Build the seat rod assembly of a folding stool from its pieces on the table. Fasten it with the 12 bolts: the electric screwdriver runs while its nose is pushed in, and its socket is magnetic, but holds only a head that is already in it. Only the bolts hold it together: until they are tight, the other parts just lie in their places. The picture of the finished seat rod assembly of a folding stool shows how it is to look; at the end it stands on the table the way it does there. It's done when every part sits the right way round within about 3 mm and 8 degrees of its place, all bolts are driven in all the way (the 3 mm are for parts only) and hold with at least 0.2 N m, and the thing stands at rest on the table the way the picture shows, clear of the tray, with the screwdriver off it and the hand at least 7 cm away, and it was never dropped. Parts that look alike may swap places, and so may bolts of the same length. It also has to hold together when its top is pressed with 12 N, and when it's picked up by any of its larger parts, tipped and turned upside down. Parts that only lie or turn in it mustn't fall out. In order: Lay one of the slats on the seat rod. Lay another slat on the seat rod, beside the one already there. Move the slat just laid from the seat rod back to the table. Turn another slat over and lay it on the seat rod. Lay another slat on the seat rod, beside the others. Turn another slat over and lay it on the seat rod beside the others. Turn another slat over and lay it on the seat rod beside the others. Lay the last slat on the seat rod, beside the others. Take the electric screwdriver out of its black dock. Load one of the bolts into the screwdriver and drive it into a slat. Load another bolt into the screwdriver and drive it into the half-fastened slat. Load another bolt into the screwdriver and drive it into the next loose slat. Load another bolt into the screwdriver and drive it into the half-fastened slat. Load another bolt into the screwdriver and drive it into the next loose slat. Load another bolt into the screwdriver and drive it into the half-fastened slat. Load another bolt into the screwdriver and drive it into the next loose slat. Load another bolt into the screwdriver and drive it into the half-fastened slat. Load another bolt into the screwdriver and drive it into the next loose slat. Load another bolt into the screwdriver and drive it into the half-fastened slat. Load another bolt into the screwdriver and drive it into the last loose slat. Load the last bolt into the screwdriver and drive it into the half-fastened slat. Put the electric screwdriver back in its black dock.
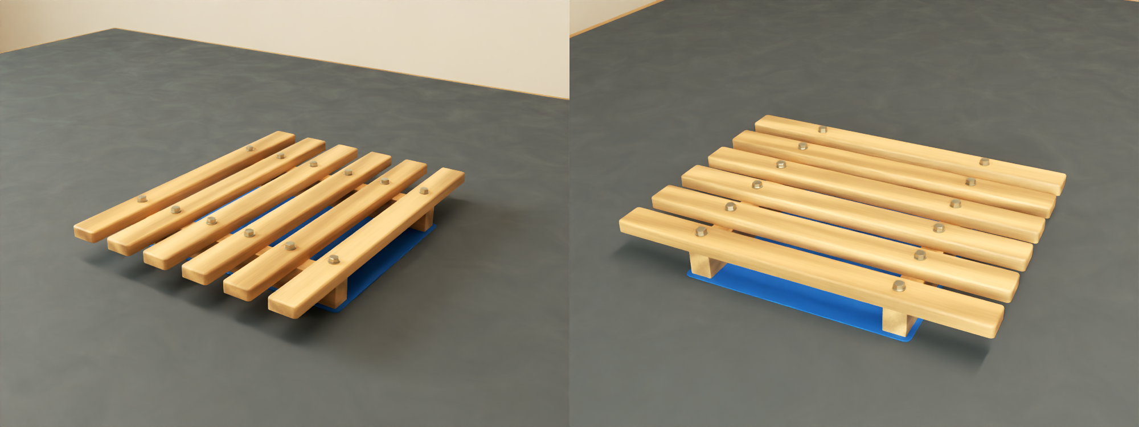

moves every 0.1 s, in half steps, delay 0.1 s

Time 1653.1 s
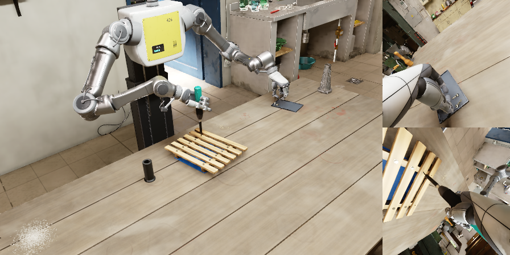C530 R509668583585530456527546584000t525583619i525578590m505549577r488546576e374657585 L609708679499600501431498572000t518460622i519438624m507453580r489456572e548666773

R496500502
hold
R496500502
hold
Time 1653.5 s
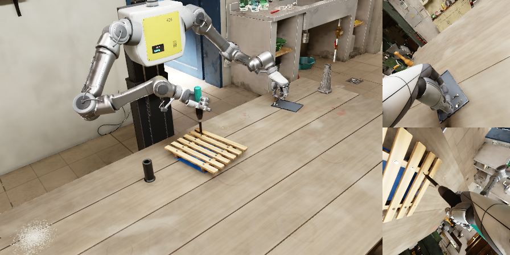C530 R509668583585530456527546584000t525583620i525578590m505549577r488546576e374657585 L609708679499600501431498572000t518460622i519438624m507453580r489456572e548666773

R495500504
hold
R495502504
hold
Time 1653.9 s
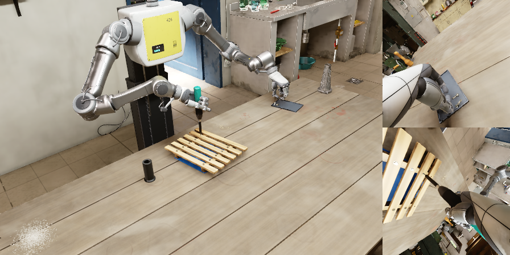C530 R508668584585531456527546585000t525583620i525578590m505549577r488546576e374657585 L609708679499600501431498572000t518460622i519438624m507453580r489456572e548666773

hold
R498500499i500497497
hold
R499496502
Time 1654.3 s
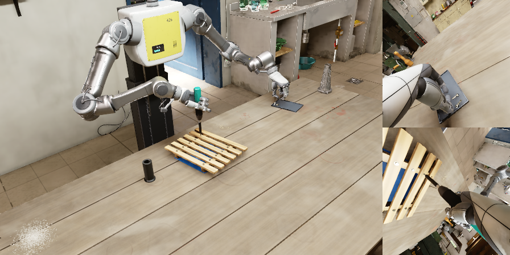C530 R508669583585530456527546584000t525583620i525578590m505549577r488546576e374657585 L609708679499600501431498572000t518460622i519438624m507453580r489456572e548666773

R499496502
hold
hold
hold
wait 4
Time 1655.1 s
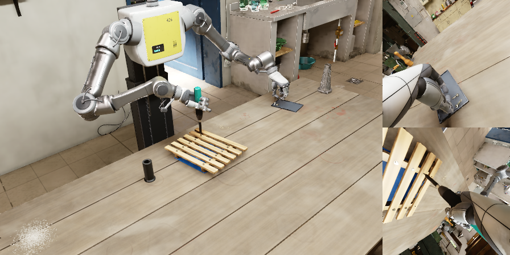C530 R508668583585530456527546584000t525583619i525578590m505549577r488546576e374657585 L609708679499600501431498572000t518460622i519438624m507453580r489456572e548666773

hold
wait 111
R499500502
R497502501501500503500
R497504501
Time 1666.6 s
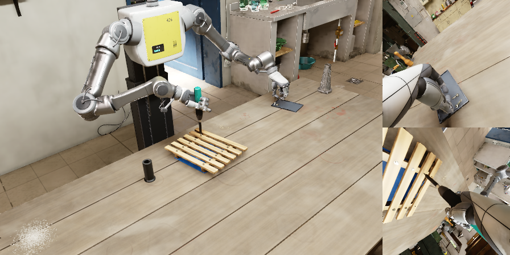C530 R509669583585530456527546584000t525583619i525578590m505549577r488546576e374657585 L609708679499600501431498572000t518460622i519438624m507453580r489456572e548666773

R499504502
R499504502
R497504501
R497506501
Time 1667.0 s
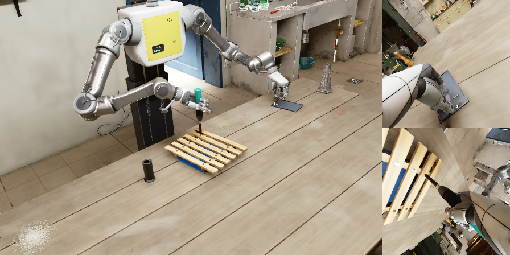C530 R509670583585531456527547584000t525583619i525578590m505549577r488546576e374657585 L609708679499600501431498572000t518460622i519438624m507453580r489456572e548666773

R498506499
R498506499
R498508499
R500508500
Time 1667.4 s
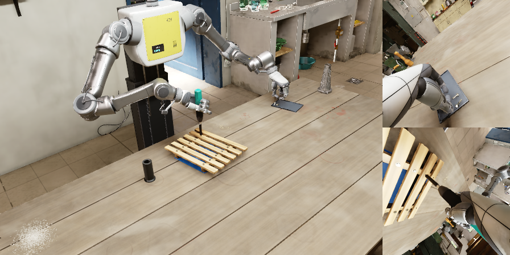C530 R509671583584531456527546585000t525583620i525578590m505549577r488546576e374657585 L609708680499600501431498572000t518460622i519438624m507453580r489456572e548666773

L498498499
R497506501
hold
hold
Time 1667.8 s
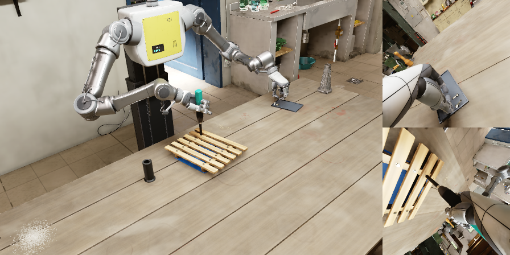C530 R509672583584532457526546585000t525583620i525577590m505549577r488546576e375657585 L609708679499600501431498572000t518460622i519438624m507453580r489456572e548666773

R497506501
hold
hold
R496506500
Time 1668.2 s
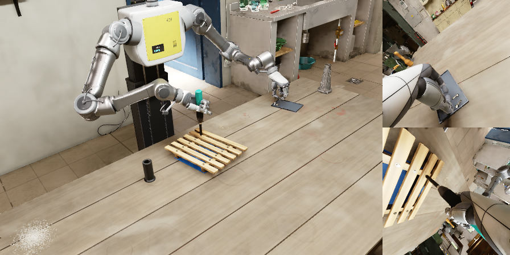C530 R509672583584532457526546585000t525583620i525577590m505549577r488546576e375658585 L609708679499600501431498572000t518460622i519438624m507453580r489456572e548666773

hold
hold
hold
R497506501
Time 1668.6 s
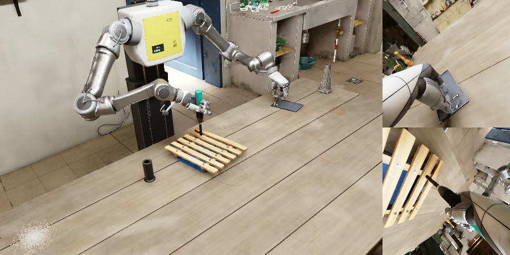C530 R509672583584532457526546585000t525583620i525577590m505549577r488546576e374658585 L609708679499600501431498572000t518460622i519438624m507453580r489456572e548666773

hold
hold
hold
hold
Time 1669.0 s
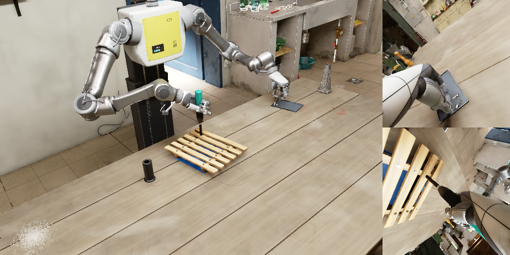C530 R509673583584532457526546585000t525583620i525577590m505549577r488546576e375658585 L609708679499600501431498572000t518460622i519438624m507453580r489456572e548666773

R497506501
hold
R497506501
R496508500
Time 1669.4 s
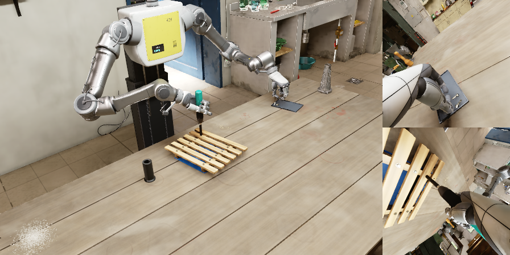C530 R509673583584532457526546585000t525583620i525577590m505549577r488546576e375658585 L609708679499600501431498572000t518460622i519438624m507453580r489456572e548666773

hold
hold
R497506501
hold
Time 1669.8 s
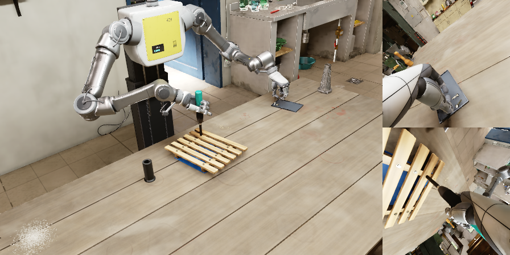C530 R509673583584532457526546585000t525583620i525577590m505549577r488546576e374658585 L609708679499600501431498572000t518460622i519438624m507453580r489456572e548666773

hold
R497506501
R497508501
hold
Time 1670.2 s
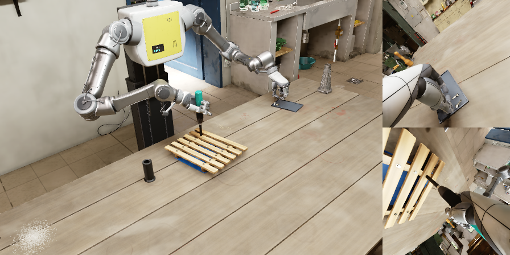C530 R509673583584532457526546585000t525583620i525577590m505549577r488546576e374658585 L609708679499600501431498572000t518460622i519438624m507453580r489456572e548666773

Rm500500496
hold
R496508500
hold
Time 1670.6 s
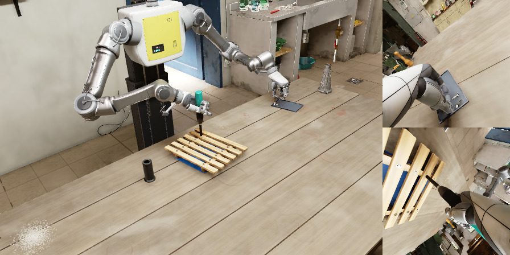C530 R509674583584532457526546585000t525583620i525577590m505549577r488546576e375658585 L609708679499600501431498572000t518460622i519438624m507453580r489456572e548666773

hold
L495508497500502500500
L491520492500504500500
L489526491500504500500
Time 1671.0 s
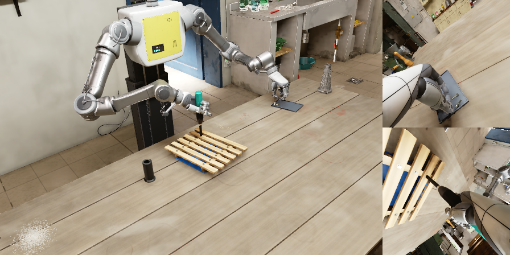C530 R509674583584532457526546585000t525583620i525577590m506549577r488546576e374658585 L609709679499600501432498573000t518460622i519438624m507453580r489456572e548666773

L492524495
L497516498500502500500
L497510501
L499506502
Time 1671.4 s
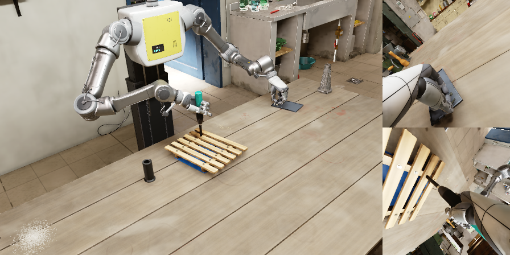C530 R509674583584532457526546585000t525583620i525577590m506549577r488546576e374658586 L608713678499600502433498574000t518460622i519438624m507453580r489456572e546668772

L499506502
L500504500
L498504499
L497504501
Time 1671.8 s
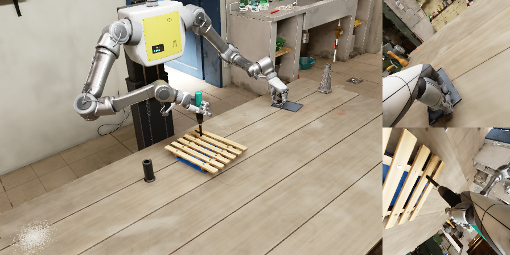C530 R509674583584532457526546585000t525583620i525577590m506549577r488546576e374658585 L608715678499600502433498574000t518460622i519438624m507453580r489456572e546668772

Lt500501501
hold
Lt500499500i500503499m500500499r500500499
R498504503 Lt500496499i501506498m500500497r500500497
R498498503498498499500 Lt501493498i502509496m500500496
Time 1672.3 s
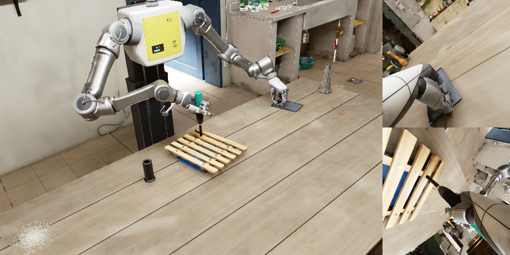C530 R509674583584532457526546585000t525583620i525577590m506549577r488546576e374658586 L608716678499600502433498574000t518458621i519439623m507453579r489456571e546668771

R498496503 Lt500493498i501508496r500500497
R498496503498496499500 Lt500493498i501507497m500500497r500500497
R498494503498494499500 Lt500493498m500500497r500500497
R498494503 Lt500493497i501508496m500500497r500500497
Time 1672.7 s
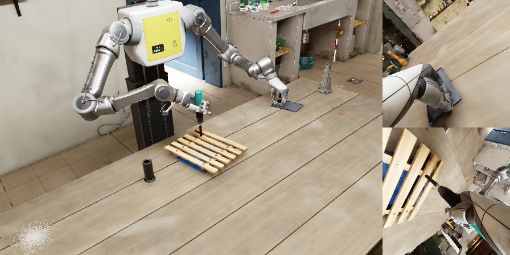C530 R509673583585532458525547585000t525583620i525577590m506549577r488546576e374657585 L608716678499600502433498574000t519456621i519442623m507453576r489456568e546668771

R498492503 L499498502t500495498i501507497m500500497r500499497
L497494501t500497499i501504498m500500497r500499497
R495492504 L496488502t500497499m500499498r500499498
R494492501 L499482502
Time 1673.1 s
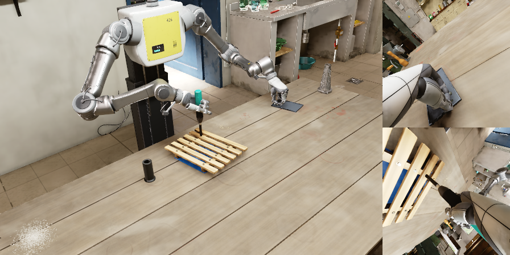C530 R509672584586531459524547585000t525583620i525577590m506549577r488546576e374656584 L608715678499600502433498575000t519456621i520443622m507453571r489455563e546668772

R496492500 L499474502t500495498i500504498r500499500
R497492501 L500466500t500494498
R499492502 L500468500t500494498i501505498r500499500
L499482502t500493497i501506497m500500499r500499499
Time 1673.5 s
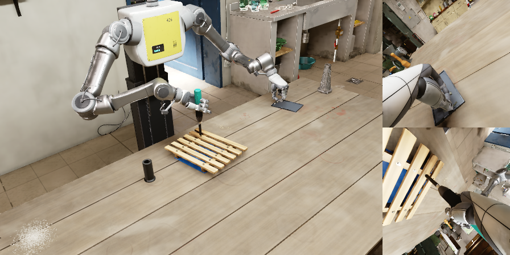C530 R509671584586531459524547585000t525583620i525577590m506549577r488546576e373655584 L608709678499600501433498574000t519456621i520443622m507452571r489455563e547667772

Lt500492497i501508497m500500498
Lt500492497r500500498
Lt501491496m500499498
Lt501491496r500500499
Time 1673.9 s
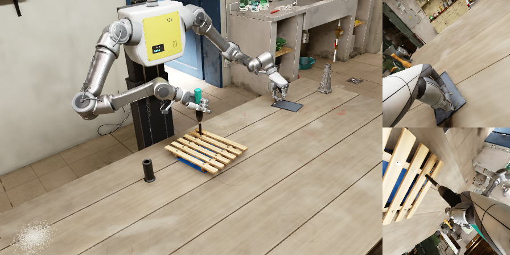C530 R509671584586531459524547585000t525583620i525577590m506549577r488546576e374655583 L608708678499600502433498574000t519456622i520443623m507452569r489454561e548666773

Lt501491496
Lt501491496
Lt501491496
Lt501491496
Lt501491496
Lt501491496
Lt501491496
Lt501491496
Lt501491496
Lt501491496
Lt501491496
Lt501491496
Lt501491496r500499499
Lt501491496
Lt501491496
Lt501491496
Lt501491496
Lt501491496
Lt501491496
Lt501491495
Lt501491495
Lt501491496
Lt501491496
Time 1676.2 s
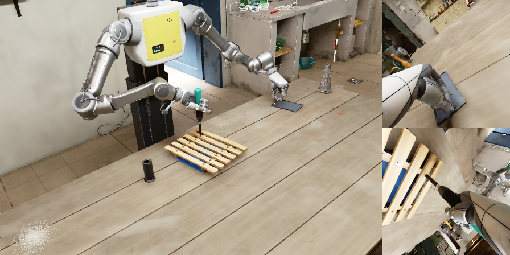C530 R509671584586531459524547585000t525583620i525577590m506549577r488546576e374655583 L608708678499600502433498574000t519456622i520444623m507451568r489453560e548666773

Lt501491496
Lt501491496
Lt501491496
Lt501491496i501506497
Lt501491496
Lt501491496
Lt501491496
Lt501491496
Lt501491496
Lt501491496
Lt501491496
Lt501491496
Lt501491496
Lt501491496
Lt501491496
Lt501491496
Lt501491496
Lt501491496
Lt501491496
Lt501490496
Lt501490496
Lt501491496
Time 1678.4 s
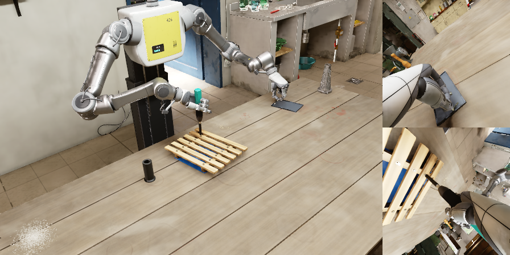C530 R509671584586531459524547585000t525583620i525577590m506549577r488546576e374655583 L608708678499600502433498574000t519456622i520443623m507451568r489453560e548666773

Lt501491495
Lt501491495
Lt501491495
Lt500491496
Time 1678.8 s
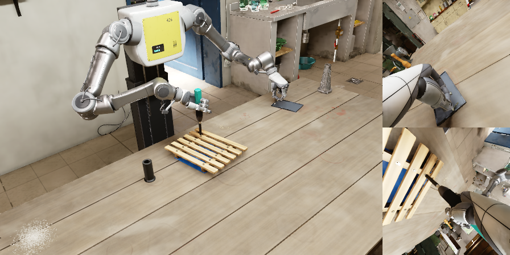C530 R509671584586531459524547585000t525583620i525577590m506549577r488546576e374655583 L608708678499600502433498574000t519456622i520443623m507451568r489453560e548666773

Lt500491496
Lt500491496
Lt501491495
Lt501491495
Lt501491495
Lt501491496
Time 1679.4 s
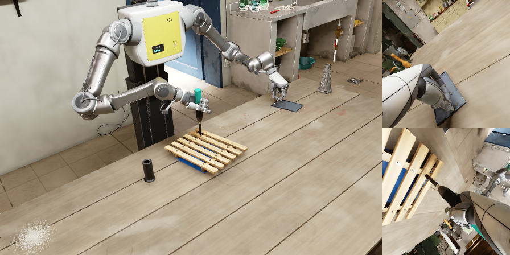C530 R509671584586531459524547585000t525583620i525577590m506549577r488546576e374655583 L608708678499600502433498574000t519456622i520443623m507451568r489453560e548666773

Lt501491496
Lt501491496
Lt501490495
Lt501490495
Lt501490495
Lt501491495
Lt501491495
Lt501491495
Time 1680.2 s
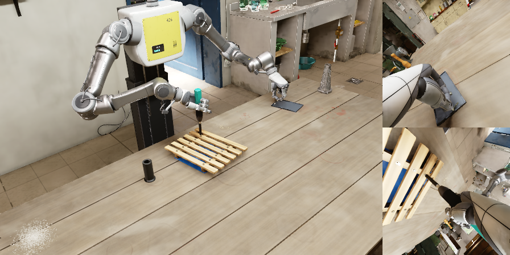C530 R509671584586531459524547585000t525583620i525577590m506549577r488546576e374655583 L608708678499600502433498574000t519456622i520443623m507451568r489453560e548666773

Lt501491495
Lt501491495
Lt501490495
Lt501490495
Lt501490495
Lt501490495
Lt501490495
Lt501490495
Lt501490495
Lt501490495
Lt501490495
Lt501490495
Lt501490495
Lt501490495
Lt501490495
Lt501490495
Lt501490495
Lt501490495
R497492501 L497484501t501490495e511492502
R497484501 L496466500497500501500t501490495
R500476500 L491458485492502509500t501490495
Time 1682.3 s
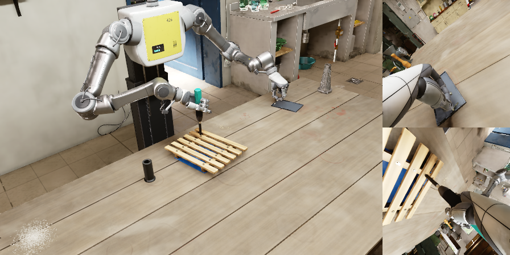C530 R509670584586531459524547585000t525583620i525577590m506549577r488546576e374655583 L608707678499600502433498574000t519456622i520443623m507451568r489453560e549665773

R502466501 L487460465487502520500t501490495
R510460499502502501500e522498492 L485468453483504527500t501490495
R522458500502506501500 L483476449481504530500t501490495
R536458504502508501500 L483478449478504531500t501490495
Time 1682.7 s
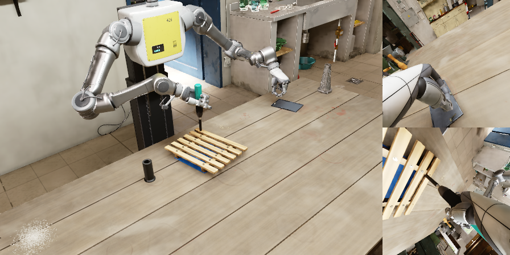C530 R510664583586531459524547585000t525583620i525577590m506549577r488546576e376653581 L605700671486599493435496576000t519456622i520443623m507451568r489453560e553663771

R543462504500510500500 L483478449478504531500t501490495
R548464503500512500500 L483478449478504531500t501490495
R548464503502512501500 L482478446478504531500t501490495
R547464504502512501500 L481480448478504531500t501490495i501505498
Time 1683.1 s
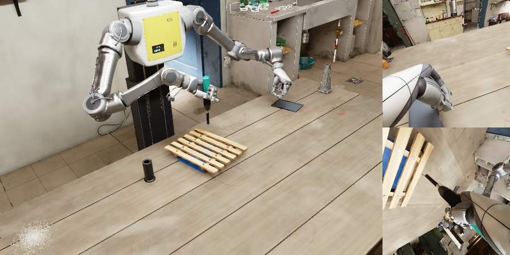C530 R519656583583531453530547583000t525583620i525577590m506549577r488546576e389657581 L601696658464591479439494579000t519456622i520444623m507451568r489453560e557663764

R546466503500510500500 L480480449479504532500t501490495
R546466503500510500500 L481478448479502532500t501490495
R547466504502512501500 L481478445478502531500t501490495
R548466503502512501500 L478480445478504531500t501490495
